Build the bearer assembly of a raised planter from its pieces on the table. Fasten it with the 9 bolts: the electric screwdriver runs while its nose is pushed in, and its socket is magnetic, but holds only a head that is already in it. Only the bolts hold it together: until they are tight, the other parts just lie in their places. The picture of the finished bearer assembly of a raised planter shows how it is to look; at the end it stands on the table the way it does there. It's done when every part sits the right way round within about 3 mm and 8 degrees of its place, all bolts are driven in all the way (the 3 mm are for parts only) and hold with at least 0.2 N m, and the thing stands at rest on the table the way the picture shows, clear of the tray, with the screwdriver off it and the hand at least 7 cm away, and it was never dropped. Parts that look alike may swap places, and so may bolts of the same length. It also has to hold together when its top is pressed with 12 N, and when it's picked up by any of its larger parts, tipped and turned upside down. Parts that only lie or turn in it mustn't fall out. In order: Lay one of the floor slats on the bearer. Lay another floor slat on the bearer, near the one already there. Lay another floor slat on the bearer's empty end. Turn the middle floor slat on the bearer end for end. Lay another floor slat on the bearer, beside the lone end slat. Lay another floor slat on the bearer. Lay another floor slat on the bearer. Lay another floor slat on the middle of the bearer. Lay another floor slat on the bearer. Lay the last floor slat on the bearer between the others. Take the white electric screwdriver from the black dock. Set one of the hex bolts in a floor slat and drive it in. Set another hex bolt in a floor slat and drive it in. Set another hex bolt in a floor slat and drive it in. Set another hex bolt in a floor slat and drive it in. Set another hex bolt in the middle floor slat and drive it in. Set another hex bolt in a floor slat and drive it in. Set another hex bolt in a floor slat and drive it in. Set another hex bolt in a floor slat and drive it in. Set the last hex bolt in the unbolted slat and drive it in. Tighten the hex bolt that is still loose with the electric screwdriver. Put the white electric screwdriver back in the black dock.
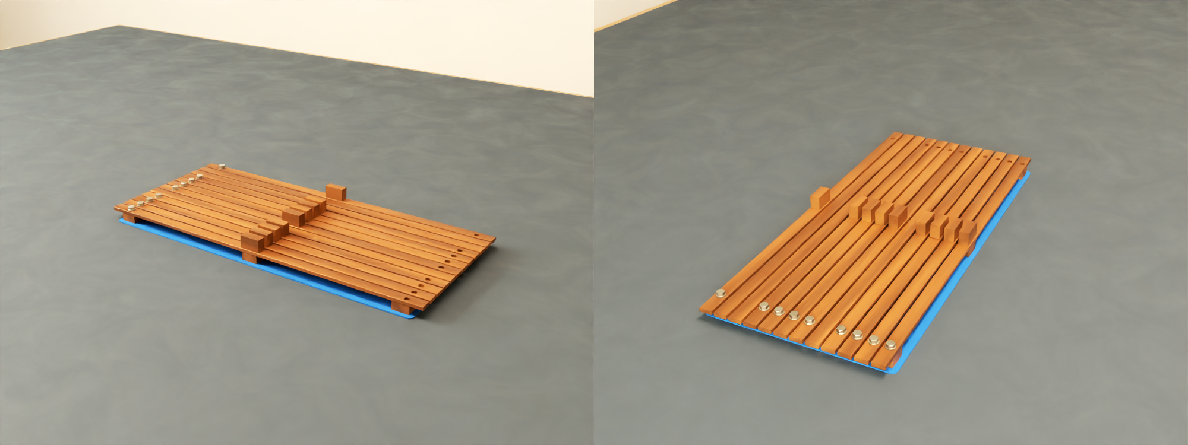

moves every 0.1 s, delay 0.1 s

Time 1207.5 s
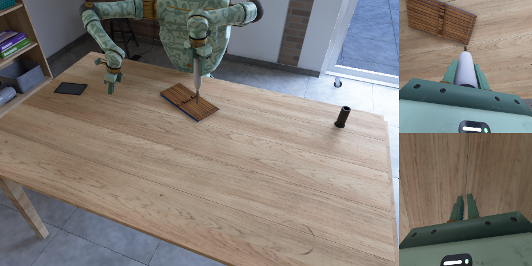C542 R382725572475597503519502598011e362644629 L498669530499600501572501431036e555621573

R468500508498518495500
R468500508498518495500
R467500508498518495500
R468500508497518495500
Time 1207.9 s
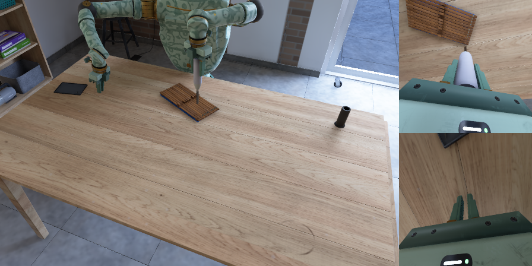C542 R370725574483598506542502591011e358647637 L498669530499600501572501431036e555621573

R467500508497518496500
R467500508497518496500
R467500507496518496500
R468500507496518496504
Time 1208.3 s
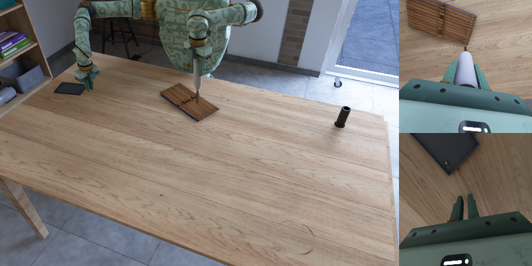C542 R354725577493600504567502574011e355649645 L498669530499600501572501431036e555621573

R468499507496517496500e498500510
R469499507497517496497
R478503505498512497500
R490510503499506499500
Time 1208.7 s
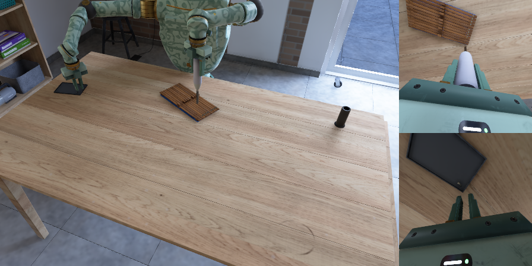C542 R342725580499600501582500558012e355650647 L498669530499600501572501431036e555621573

R497508501499502500500
hold
hold
hold
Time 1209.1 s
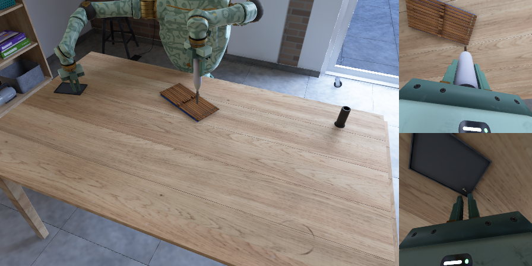C542 R340728580500600500583500555012e355650647 L498669530500600501572501431036e555621573

hold
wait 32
R498502504500499500500
R495505508500496500500
R493507511500494500500
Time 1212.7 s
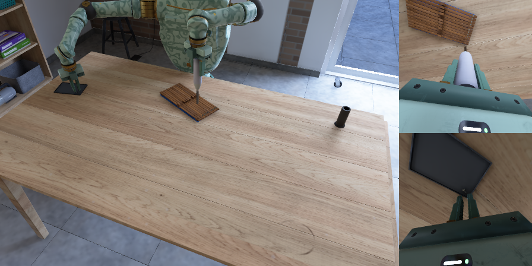C542 R339729582500600500582500557012e355651648 L498669530500600501572501431036e555621573

R494506511500494500500
R496504509500496500500
hold
hold
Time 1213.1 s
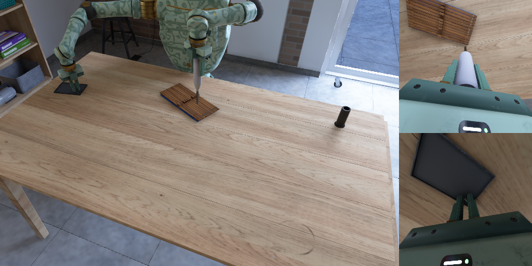C542 R337732585500600500578500562012e354652651 L498669530500600501572501431036e555621573

hold
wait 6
R500501501
R500503501
R500504500
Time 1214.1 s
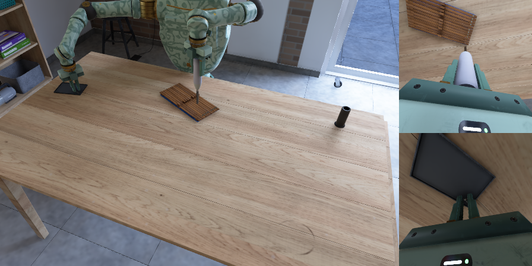C542 R338733585500600501578500562012e354652651 L498669530500600501572501431036e555621573

R500504500
R500503500
R500501501
R500501501
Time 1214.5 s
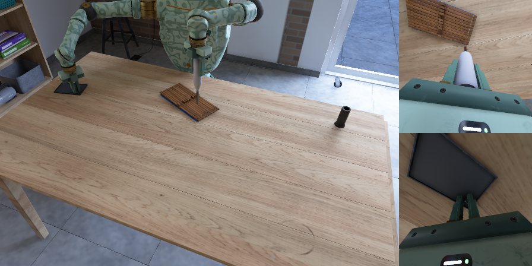C542 R337734585500600501578500562012e354653650 L498669530500600501572501431036e555621573

hold
R500501501
hold
R501501501
hold
R500499501
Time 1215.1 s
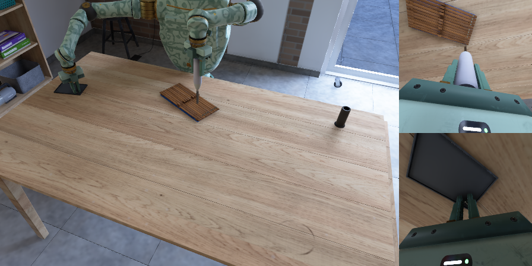C542 R337734585500600500578500562012e354653650 L498669530500600501572501431036e555621573

hold
hold
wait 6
R501499501499500500495
hold
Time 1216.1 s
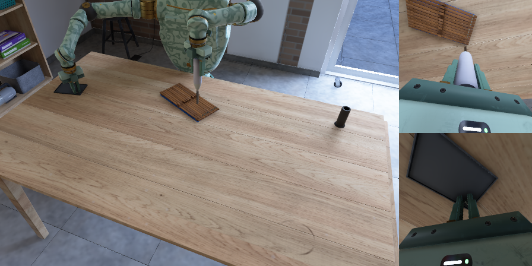C542 R338734585500600500578500562007e354653650 L498669530500600501572501431036e555621573

hold
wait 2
R499499503
R497499506
R497499508
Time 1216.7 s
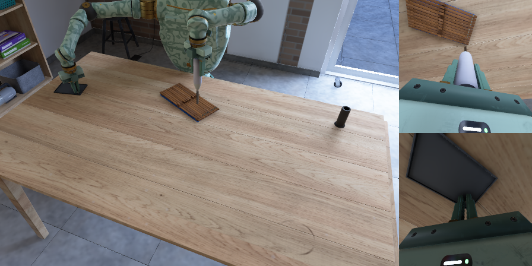C542 R337734586500600500578500562007e354653652 L498669530500600501572501431036e555621573

R497499508
R497499508
R498499507
hold
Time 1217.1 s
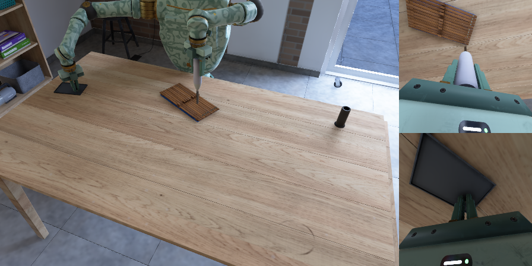C542 R336734588500600500578500562007e353653654 L498669530500600501572501431036e555621573

R500499502500500500506
hold
hold
hold
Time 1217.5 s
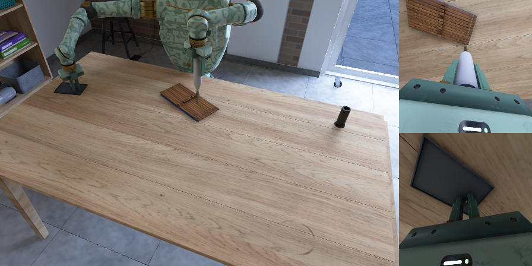C542 R336734589500600500578500562013e353653655 L498669530500600501572501431036e555621573

R500500500
R502500498
R504500496
R505499495
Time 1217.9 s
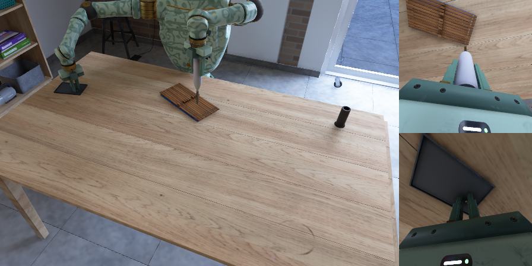C542 R337734588500600500578500562013e354653654 L498669530500600501572501431036e555621573

R504499495
R504499495
R504499495
R503499497
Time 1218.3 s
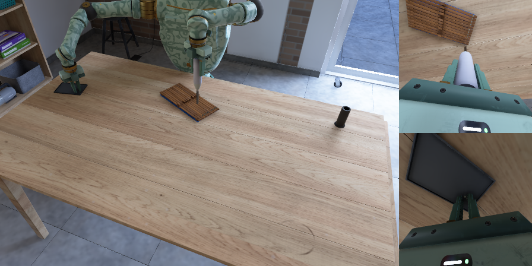C542 R338734586500600500578500562013e354653652 L498669530500600501572501431036e555621573

hold
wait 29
R501499501
R502499501
R502500501
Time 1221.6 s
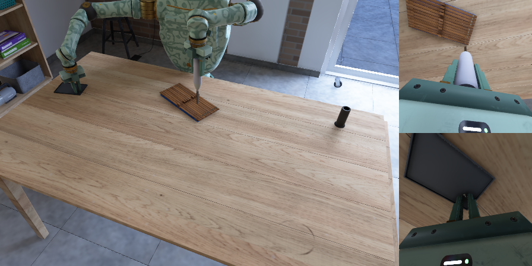C542 R339734585500600500578500562013e354653652 L498669530500600501572501431036e555621573

hold
hold
R501499501500500500488
hold
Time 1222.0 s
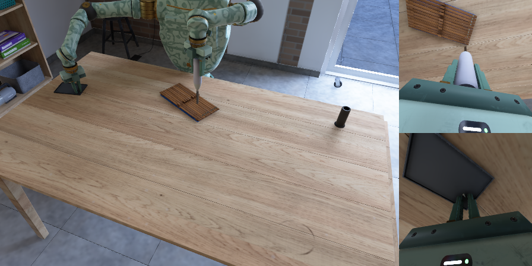C542 R339734585500600500578500562003e354653652 L498669530500600501572501431036e555621573

hold
hold
R500499501
R499492501
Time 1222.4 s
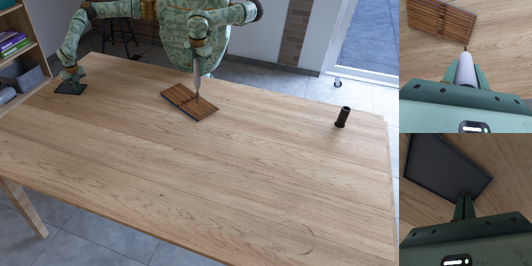C542 R339734586500600500578500562002e354653652 L498669530500600501572501431036e555621573

R499484500
R506480498501496502500
R515481495503491504500
R524488492504487506500
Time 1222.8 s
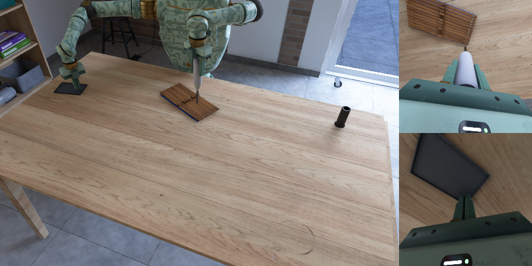C542 R343726584496600502573502569002e354651653 L498669530500600501572501431036e555621573

R529495491505485506500
R532499491505484507500
R532499490505483507500e505493480
R532499490504483507500
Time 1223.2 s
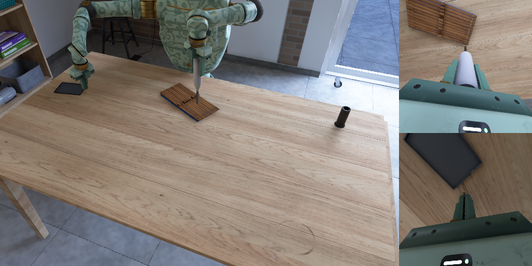C542 R355726580485599506556503583002e355649646 L498669530500600501572501431036e555620574

R532498490504483507500
R533499490504483507500
R533499488503483507500e510493473
R533499489503483508500
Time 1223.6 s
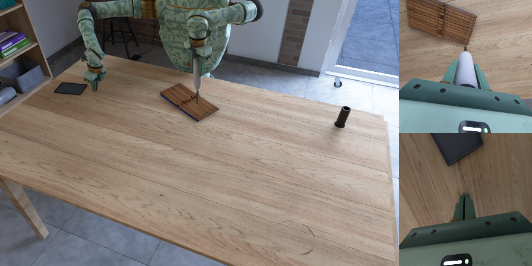C542 R370726575471596506530503595002e359647635 L498669530500600501572501431036e555620574

R533498489502483508500
R533498489502483508500
R533498489501483508500
R532499488500483509500
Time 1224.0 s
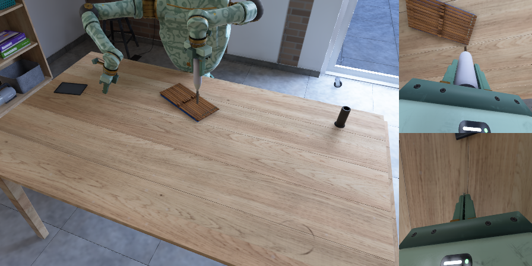C542 R383725570460592500508503600002e365645623 L498669530500600501572501431036e555620574

R532499487500483509500
R533498487500483508500
R533497486499483508500e524495472
R533498487498483508500
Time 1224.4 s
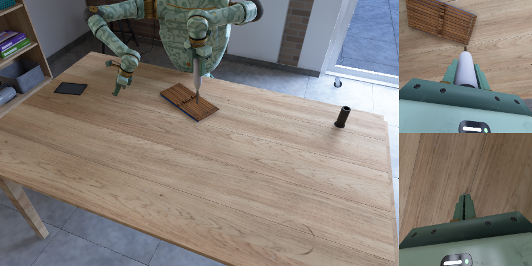C542 R397725565450586489482503598002e374644611 L498669530500600501572501431036e555620574

R534498487498483508500
R534498487497483508500
R534497486496483508500
R534498486496482508500
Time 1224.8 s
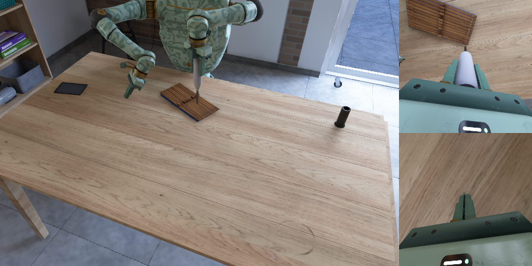C542 R411724559445578472458503591002e386643601 L498669530500600501572501431036e555620574

R535498487496482507500
R536498487495483507500
R536498487495483507500
R535498487494483507500
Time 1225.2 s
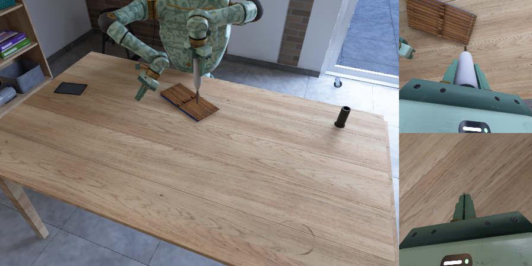C542 R427724553446570453436503577002e398645594 L498669530500600501572501431036e555620574

R535498486494483506500
R535497486493483505500
R536497486493483505500
R536497487493482505500
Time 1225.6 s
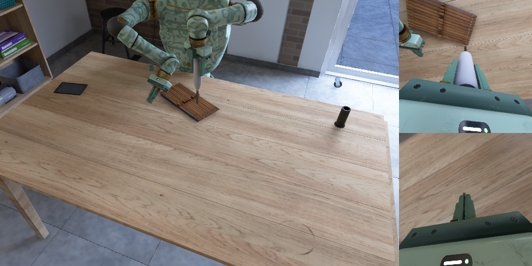C542 R442723547455560434419503558002e408648590 L498669530500600501572501431036e555620574

R537497486492482504500
R537498487492483504500
R537498487492483503500
R537497487492482503500
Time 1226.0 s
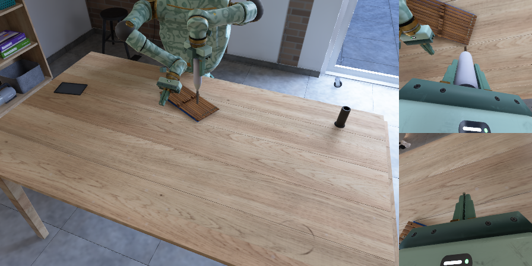C542 R460722540473548417405503532002e416651588 L498669530500600501572501431036e555620574

R538497487491482502500
R538497487491482502500e510513498
R538497488491483501500
R537497488491483501500e507513499
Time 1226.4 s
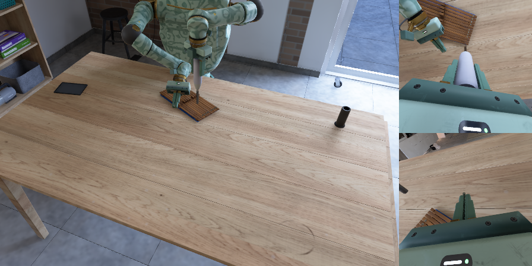C542 R475721535491538408401503511002e422656587 L498669530500600501572501431036e555621573

R538496489491482501500e507512500
R537497489491482500500e506513500
R537497490491483500500e505514501
R531498492493485501500e503515501
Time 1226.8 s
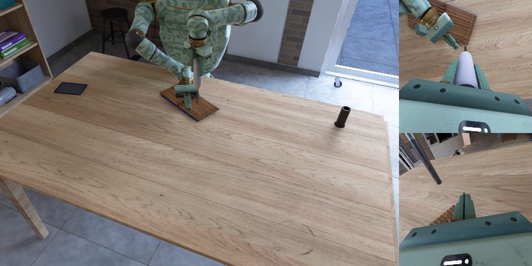C542 R491720531514525404401502485002e426662587 L498669530500600501572501431036e555621573

R523498494495489501500
R513498497497493500500
hold
R500499500
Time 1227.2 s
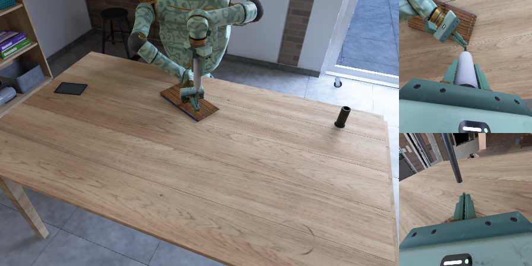C542 R498719529525521405403500474002e427663587 L498669530499600501572501431036e555621573

hold
hold
hold
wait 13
L500501501
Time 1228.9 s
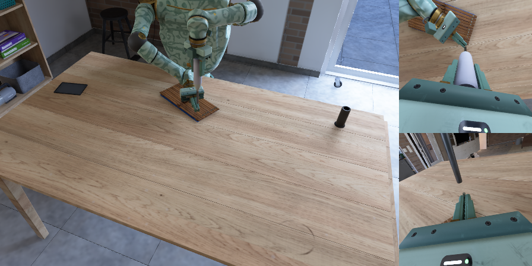C542 R498720529525521405403500475002e427663587 L498669530500600501572501431036e555621573

L500506501
L500509501
L500509501
L500508502
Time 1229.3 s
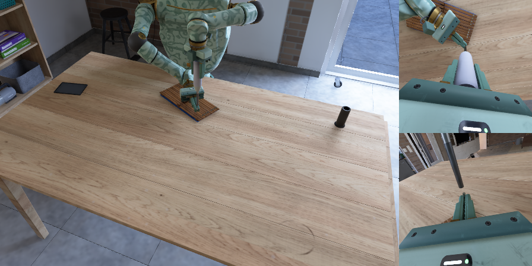C542 R498720529525521405403500475002e427663587 L498673530499600501572501431036e556623573

L500506502
L500504501
L500502501
R500499501 L500500500500505500500
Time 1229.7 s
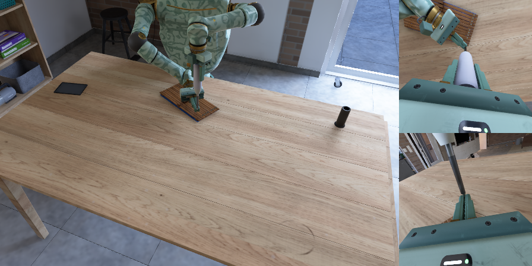C542 R498720529525521405403500475002e427663587 L498676530499600501572501431036e557624572

R500498501 L500499500500513500500
L500499500500518500500
L501499501500520500500
L501499502500520500500
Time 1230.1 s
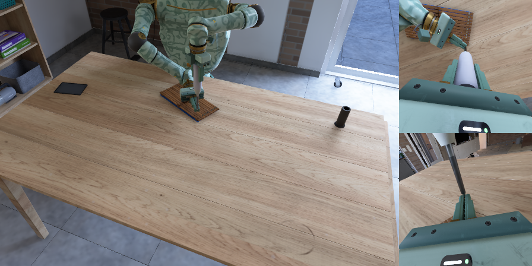C542 R498720529525521406403500475002e427663587 L498676530500600501554501416036e557626571

L500499503500519500500
L499499503500519500500
R500498501499500500500 L498500501500520500500
L498500500500520500500
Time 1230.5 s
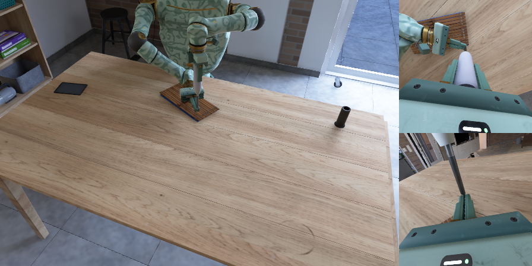C542 R498720529525521405403500475002e427663587 L498676530500600501524501403036e557629570

L499499499500519500500
L500499499500519500500
L502499500500520500500
L502499501499520501500
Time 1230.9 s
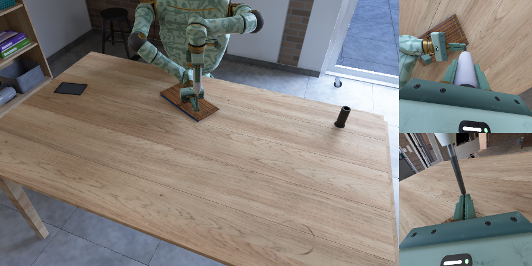C542 R498719529525521405403500475002e427663587 L498676529500600501498501400036e557631570

L502499502499519500500
L501499502500519499500
L499499502500519499500
L499499502500520500500
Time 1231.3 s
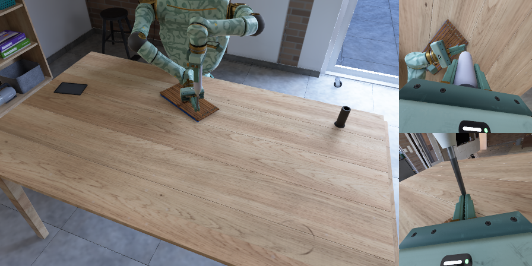C542 R498719529525520405403500474001e427663587 L499676529500600501470501405036e558634569

L499498501500520500500
L500498501500519500500
L500498501500519500500
L500498501500514500500
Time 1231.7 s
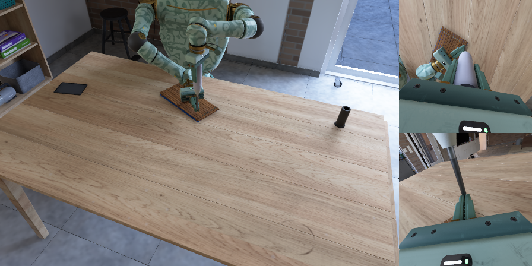C542 R498719529525521405403500475002e427663587 L498676529500600500443500418036e557637568

L500498501500506500500
hold
L500498501500500500500
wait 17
R500500500500500500514
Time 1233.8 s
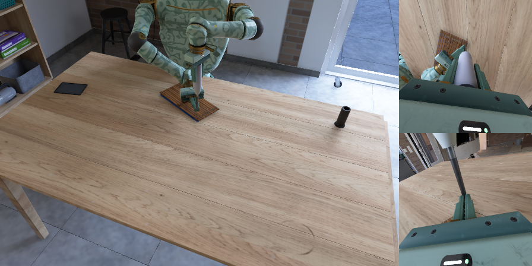C542 R498719529525521405403500475002e427663587 L498676529500600501439501421036e557637568

R500500500500500500508
hold
hold
hold
